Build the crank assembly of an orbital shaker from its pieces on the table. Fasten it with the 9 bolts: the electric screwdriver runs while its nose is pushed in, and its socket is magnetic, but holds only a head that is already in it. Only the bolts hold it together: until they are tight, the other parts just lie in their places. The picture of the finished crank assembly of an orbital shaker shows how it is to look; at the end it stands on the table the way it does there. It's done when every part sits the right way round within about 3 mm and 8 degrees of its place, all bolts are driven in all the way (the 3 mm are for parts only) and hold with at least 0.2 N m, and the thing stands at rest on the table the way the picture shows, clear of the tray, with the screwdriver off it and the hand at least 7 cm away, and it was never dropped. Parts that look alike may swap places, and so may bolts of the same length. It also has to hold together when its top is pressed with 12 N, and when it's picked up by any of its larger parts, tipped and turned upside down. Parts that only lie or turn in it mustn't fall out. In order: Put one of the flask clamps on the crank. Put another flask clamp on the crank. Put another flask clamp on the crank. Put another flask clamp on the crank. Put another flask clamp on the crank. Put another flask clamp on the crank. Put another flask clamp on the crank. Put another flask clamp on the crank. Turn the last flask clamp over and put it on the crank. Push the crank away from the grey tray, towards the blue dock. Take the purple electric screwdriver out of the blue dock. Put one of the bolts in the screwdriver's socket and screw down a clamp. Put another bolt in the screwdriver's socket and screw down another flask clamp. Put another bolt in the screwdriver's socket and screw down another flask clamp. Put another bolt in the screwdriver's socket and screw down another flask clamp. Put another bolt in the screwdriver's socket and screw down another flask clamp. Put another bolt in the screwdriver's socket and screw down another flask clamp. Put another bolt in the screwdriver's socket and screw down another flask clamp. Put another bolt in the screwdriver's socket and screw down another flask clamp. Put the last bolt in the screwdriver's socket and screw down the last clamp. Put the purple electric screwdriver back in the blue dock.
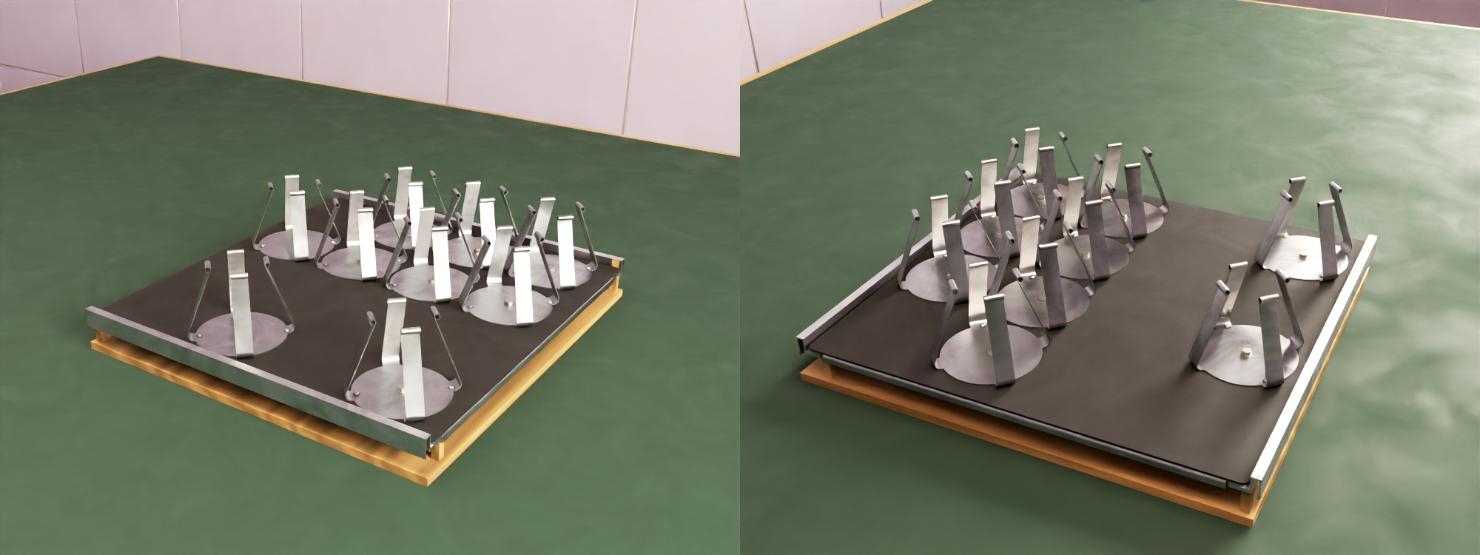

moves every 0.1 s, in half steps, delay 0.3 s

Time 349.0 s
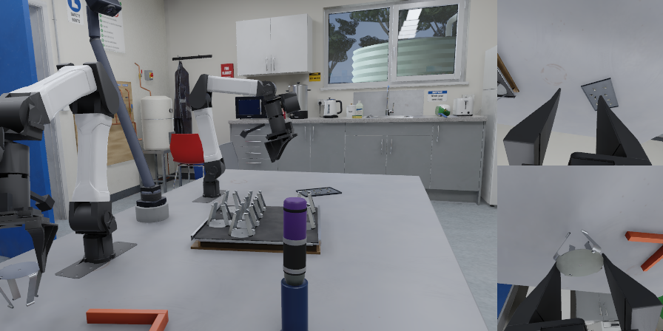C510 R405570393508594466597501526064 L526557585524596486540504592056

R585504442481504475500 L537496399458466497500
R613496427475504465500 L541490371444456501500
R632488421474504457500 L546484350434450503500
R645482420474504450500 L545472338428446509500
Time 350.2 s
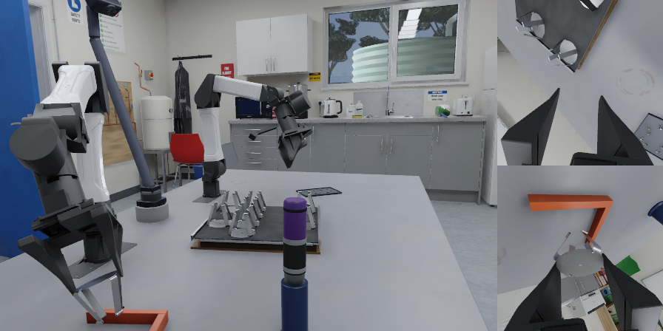C510 R447568378544576453589469533064 L534551542526578442498560580059

R659438536508482441500 L476416391442488560500
R652434547514480443500 L474426409450494557500
R645434560516476444500 L474436424457498554500
R637432574520474447500 L475444437464502549500
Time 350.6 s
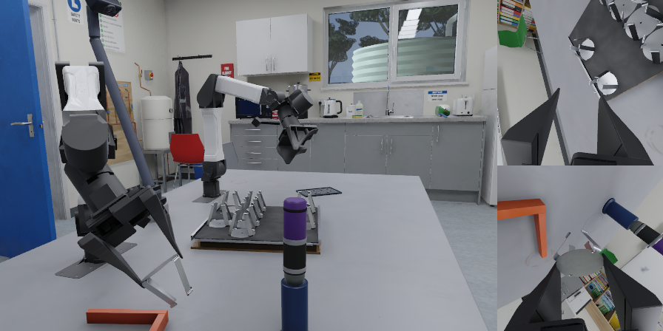C510 R470563380565563457576448538064 L531541521516561422472578555059

R630434588522470448500 L477450449470504542500
R622434600526468451500 L480456461477504535500
R614432607528466452500 L484464472483504526500
R604428615530462456500 L489474483488502518500
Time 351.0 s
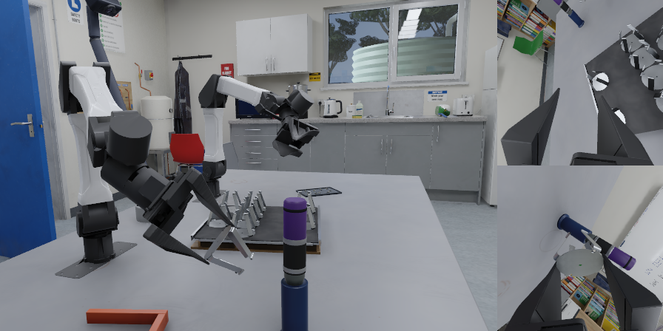C510 R491556389582548470557429541064 L527534509504547412451578539059

R596426621530460458500
R583426631532458461500
R567426639535454464500
R552428645535452469500
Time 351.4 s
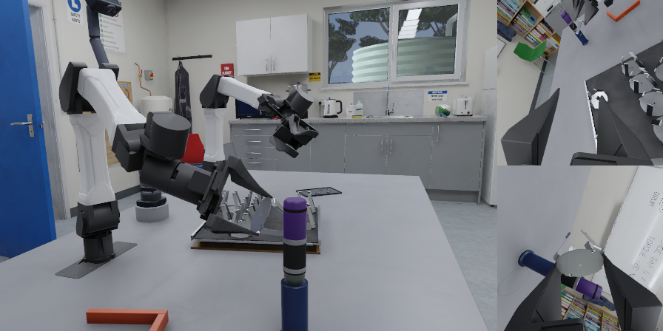C510 R508550404593534490535415539064 L524529505497539408441573533059

R541436650536450472500 L499496498
R527438653538448476500
R517440655537446479500
R502440654536444483500
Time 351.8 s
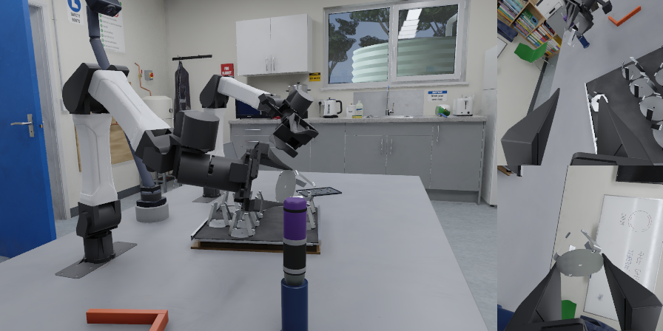C510 R519542424597519514514406530064 L524528504496537407439573532059

R488440653535442486500
R473446653535438490500
R458452653534436493500
R453464640529440497500
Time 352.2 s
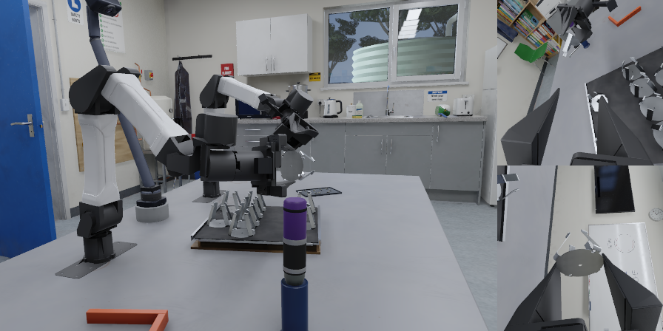C510 R524536447591507540500401515064 L524528504496537407439573532059

R451474619525446498500
R458486584516460498500
R471498551512474497500
R481500527
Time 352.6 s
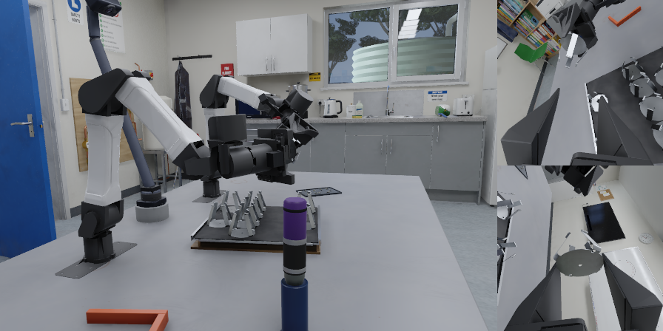C510 R521531470576496565496400499064 L524528504496537407439573532059

hold
R491496506
hold
hold
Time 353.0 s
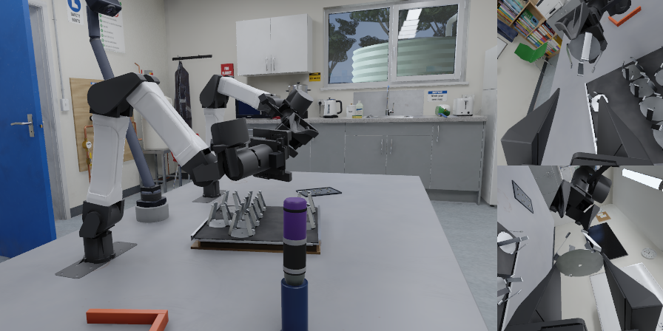C510 R516531480564492576498400491064 L524528504496537407439573532059

hold
hold
R496498501500496500500
hold
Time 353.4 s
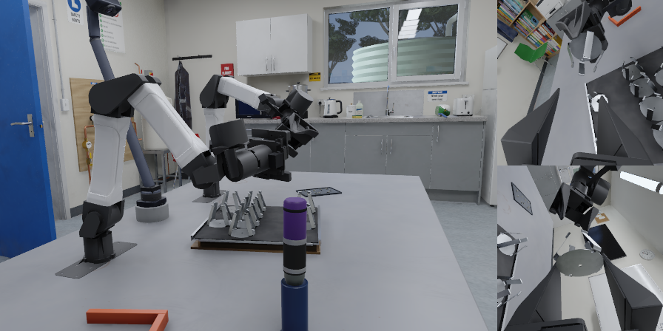C510 R516530481564490576496401490064 L524528504496537407439573532059

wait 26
L499498496
L499498492498500501500
L495502483
L491504471500498500500
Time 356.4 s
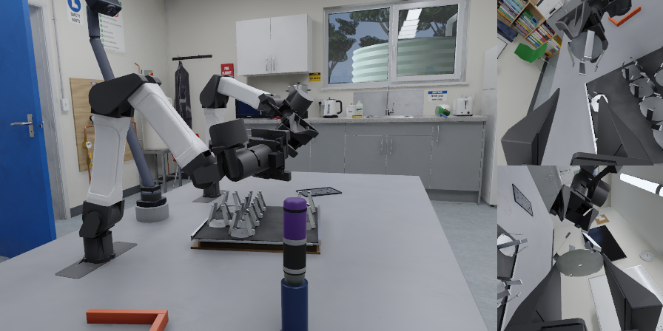C510 R515530481563490577496401491064 L524528504496537407439573532059

L489506461
L487506456
L491504461
L494502470
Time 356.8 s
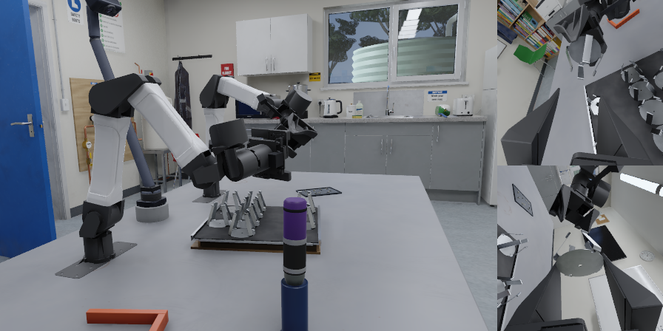C510 R515530481563490577496401491064 L522528502495537407439572532059

L501500480499494498500
L504500488
hold
hold
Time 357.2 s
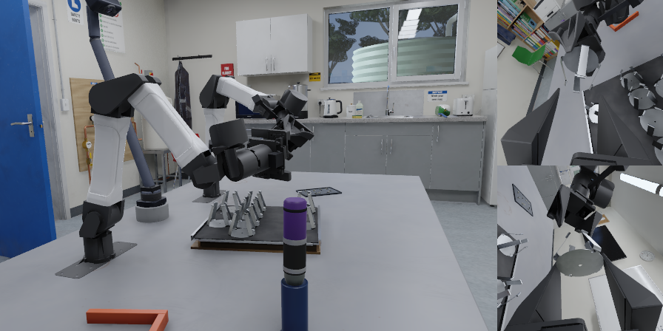C510 R515530481563490577496401491064 L519529496495537407439572533059

hold
hold
hold
hold
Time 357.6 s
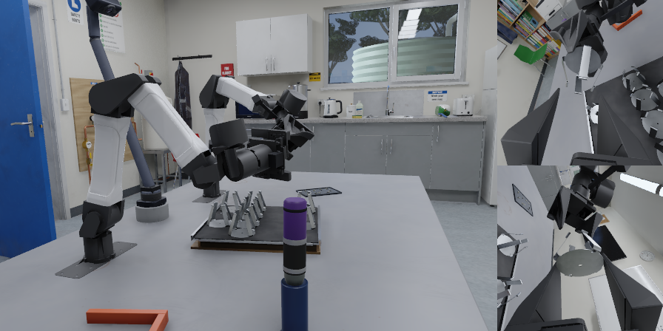C510 R515530481563490577496401491064 L519529495496537407439573532059

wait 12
L503500497
L503498490
L502496484499498498500
L499494477
L498494473
L498496475
L503498480
L506496487
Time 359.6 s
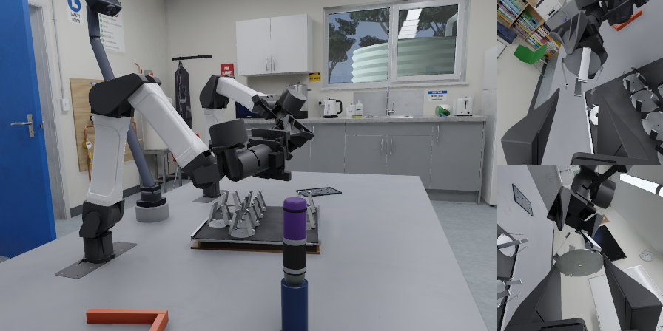C510 R515530481563490577496401491064 L519529494496537407440573532059

hold
hold
L505496496497498499477
hold
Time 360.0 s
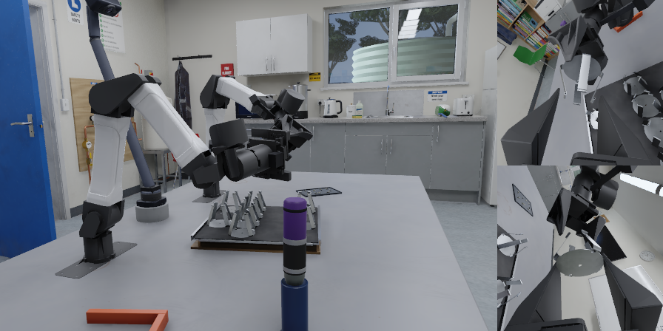C510 R515530481563490577496401491064 L518529491496538407440573532059

hold
hold
hold
hold
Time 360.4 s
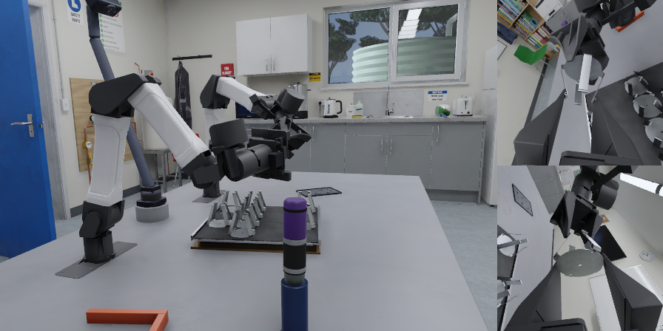C510 R515530481563490577496401490064 L518528491496538407440573532043

L505496496497498499490
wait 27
R499500503500498500514
hold
hold
hold
hold
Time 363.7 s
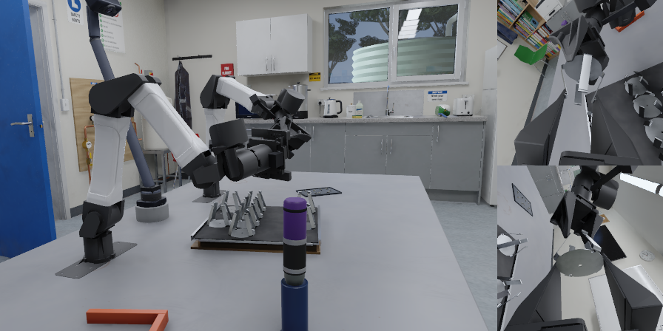C510 R515530481563490577496401490064 L518528491496537407440573532042

hold
R498500501
R496502501
R496502500
R491502493
R487504484
R483504473500496500500
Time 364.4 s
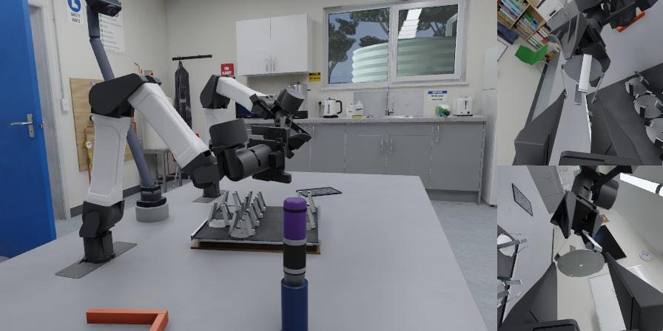C510 R515530481563490577496401490075 L518528491497537407440573531042

R479504463
R480504465
R480504471
hold
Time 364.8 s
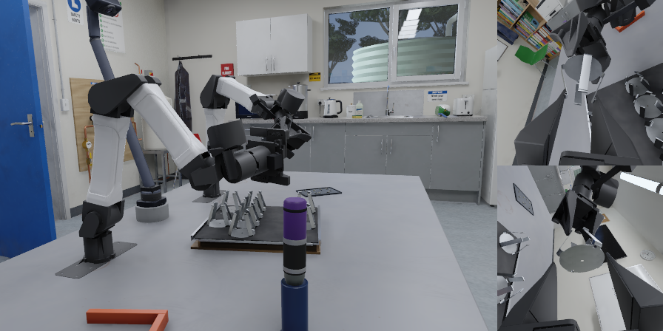C510 R515531478564491577497401490075 L518528491497537407440573531042

hold
R491500499
hold
hold
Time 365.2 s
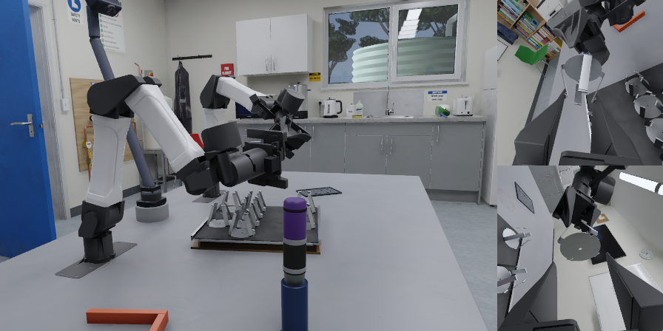C510 R513531473563490577497401490075 L518528491497537407440573531042

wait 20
L504498499
hold
hold
hold
hold
hold
hold
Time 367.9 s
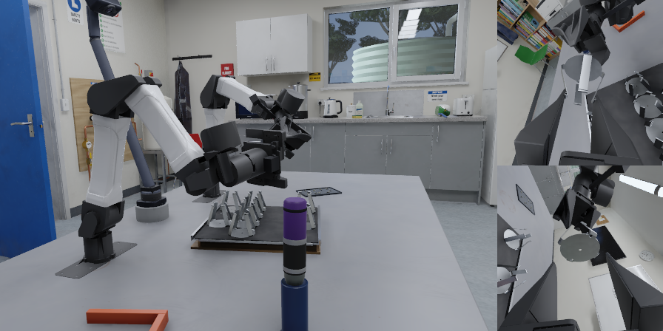C510 R512531473562490577496401490075 L518528491497537407440573531042

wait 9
R503502497498504501500
R517502484496512500500
R538508465487526499500 L501494497499500498500
R564518440475544502500 L497486497502500495500
R577536413457560506500 L485486495507504486500
R577564385442570517500 L468496489515508473500
R557592367426572530500 L448520489526516457500
R523618364415566545500 L431548489536524440500
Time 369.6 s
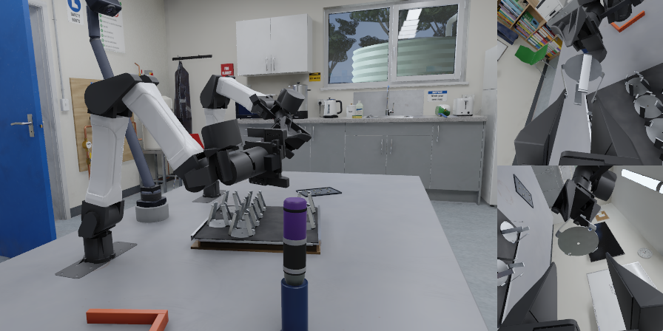C510 R515531470568492573494400495075 L518528491497537407440574531042

R482630369407554559500 L421570497545532428500
R441638379405540570500 L415584508550538422500
R403636392406524578500 L416588523553544416500
R370630408413510584500 L425586534555548416500
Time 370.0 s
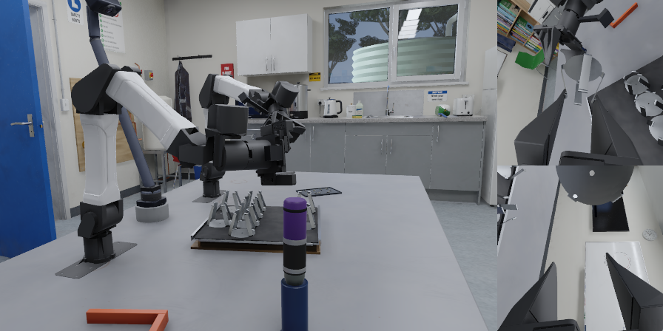C510 R525534453588510547499403524075 L512526487497543410454580540042

R343614421420498586500 L439580546555552416500
R323592435429486587500 L450572559555554418500
R313568448437478585500 L458564568556558419500
R311548459445472582500 L465558579557560421500
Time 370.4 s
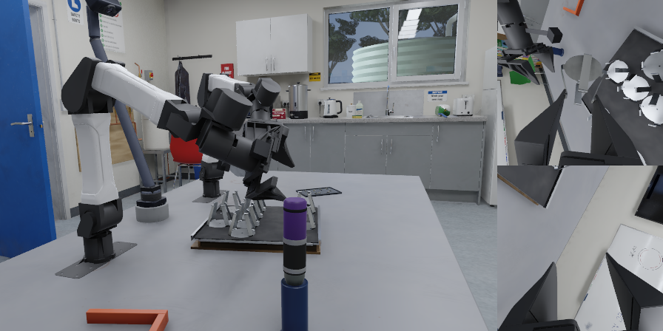C510 R519546437587547518529424559075 L497536486498561421494579561042

R317534472455470576500 L469548584556564424500
R331526482463470569500 L475540588556566426500
R350516487471472561500 L481534587556566430500
R371506489478474552500 L490532582552562436500
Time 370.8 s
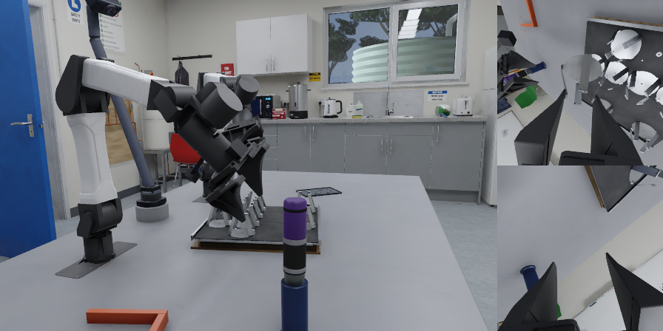C510 R499555428565576501546459579075 L488543492505576435538559571042

R390496488481476544500 L499538572546552447500
R406492490485478538500 L507544551531538459500
R422492494489480532500 L513552532519524473500
R438494497491484525500 L514556514
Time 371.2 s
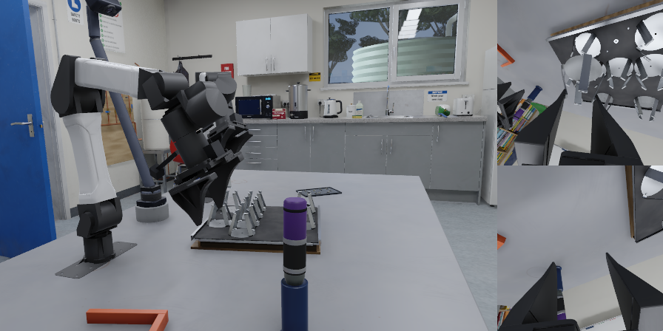C510 R479557425543590494544485589075 L482547501513586450573525563042

R454496497 L514554497
R469498497496492512500 L512556487497504493500
L510554483496502495500
L509544484
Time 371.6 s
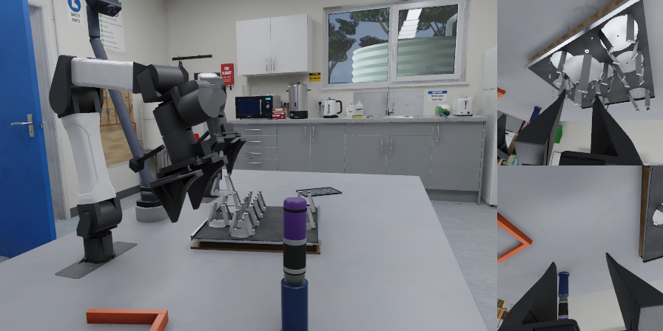C510 R468556424529595492537496593075 L482555509519590461585505553042

L509530486
L507516486
hold
hold
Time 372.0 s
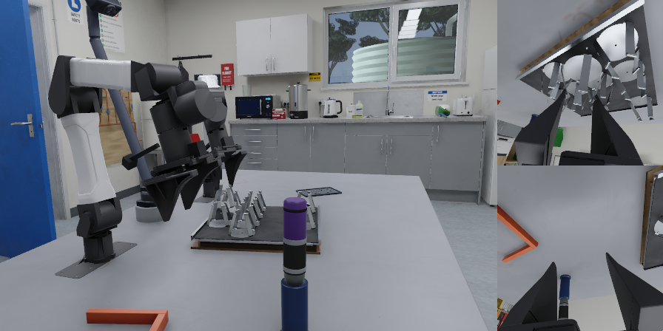C510 R465556424526596492535499594075 L482564509520591463585502552042

hold
hold
hold
hold
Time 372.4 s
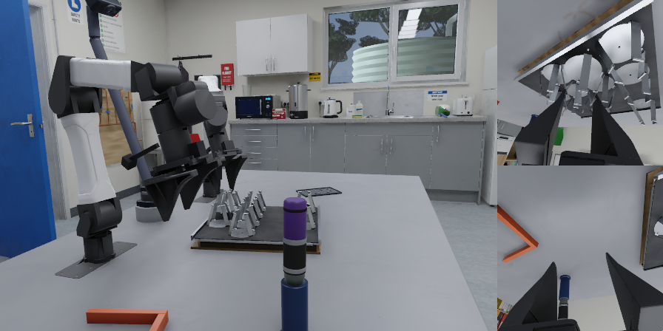C510 R465556424526596492534499594075 L483566508520590461585503552042

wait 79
L503506497
L504516499
L502522499
L501522497
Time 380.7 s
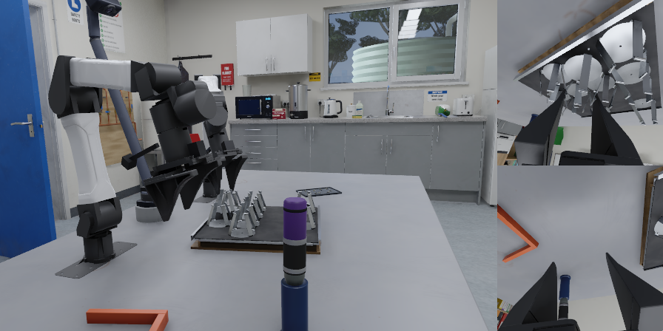C510 R465556424526596492534499594075 L483566508520590461585503552042

L502514495
L503508492
hold
hold
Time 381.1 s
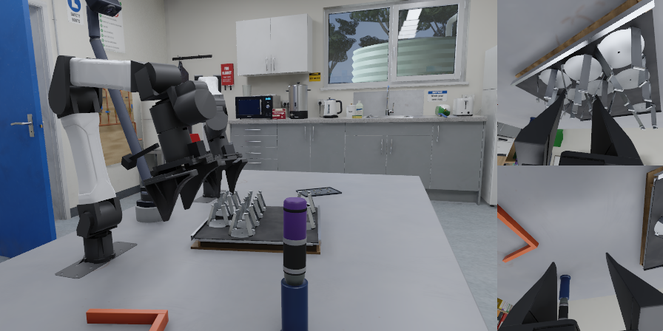C510 R465556424526596492534499594075 L482569509520590462585503552042

L504500494
hold
hold
hold
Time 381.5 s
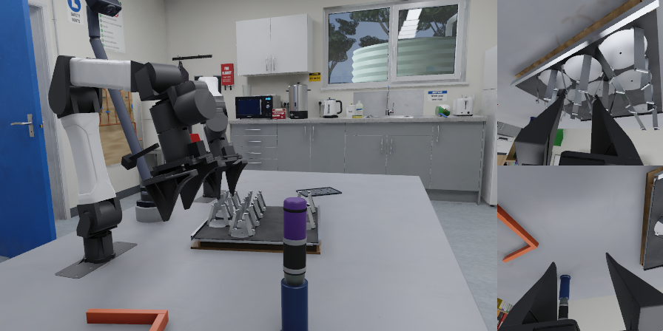C510 R465556424526596492534499594075 L482569508520590461586503552042

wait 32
L504502494
L505502491
L505506491
L504508494
hold
hold
hold
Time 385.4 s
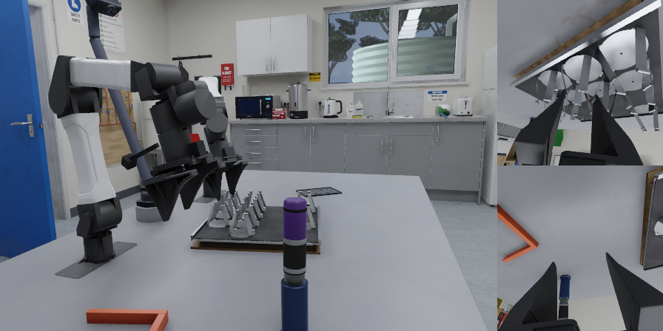C510 R465556424526596492534499594075 L483570508520590461585503552042

hold
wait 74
R497500497499500503493 L503500497499500498514
R505500491496502501500
R520498479495506498500
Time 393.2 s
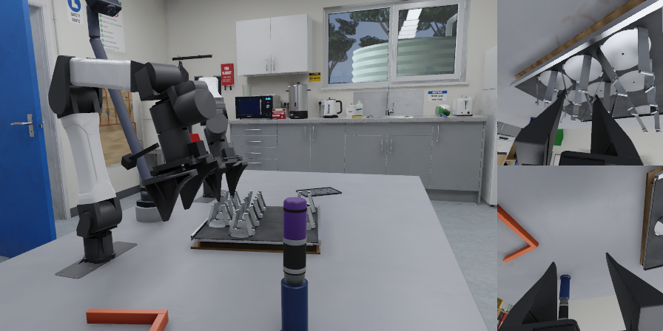C510 R465556424526596492534499594075 L483571507520590461585503552042

R542494459493510494500 L504498499
R565490442491514488500 L502492499
R588488424489518483500 L500482500
R602486412487520479500 L496468500500500500500
